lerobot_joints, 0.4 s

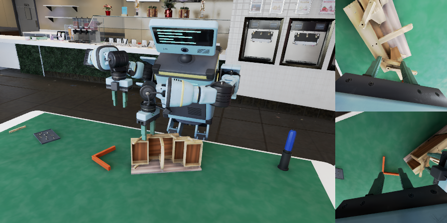R joints 144 46 -96 105 109 -97 62, 485 -220 1023, 0 -1 -100, 3 100 -1, 40. L joints 123 0 -88 73 92 -93 -30, 527 -60 911, 0 0 -100, 98 -22 1, 52. Torso joints 355. Base. Camera 1344 276 1386, -89 -27 -38, -30 95 3
{"right_j1.pos": 144.5, "right_j2.pos": 45.5, "right_j3.pos": -95.6, "right_j4.pos": 105.1, "right_j5.pos": 109.0, "right_j6.pos": -96.7, "right_j7.pos": 62.1, "right_grip.pos": 36, "left_j1.pos": 123.3, "left_j2.pos": 0.4, "left_j3.pos": -87.6, "left_j4.pos": 72.7, "left_j5.pos": 91.7, "left_j6.pos": -92.5, "left_j7.pos": -30.3, "left_grip.pos": 48, "t1.pos": 354.9, "forward.pos": 0.0, "left.pos": 0.0, "turn_left.pos": 0.0}

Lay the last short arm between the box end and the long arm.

{"right_j1.pos": 144.5, "right_j2.pos": 45.6, "right_j3.pos": -95.6, "right_j4.pos": 105.1, "right_j5.pos": 109.0, "right_j6.pos": -96.7, "right_j7.pos": 62.0, "right_grip.pos": 36, "left_j1.pos": 123.0, "left_j2.pos": 0.4, "left_j3.pos": -87.7, "left_j4.pos": 73.1, "left_j5.pos": 91.6, "left_j6.pos": -92.3, "left_j7.pos": -30.1, "left_grip.pos": 38, "t1.pos": 354.8, "forward.pos": 0.0, "left.pos": -0.1, "turn_left.pos": 0.0}
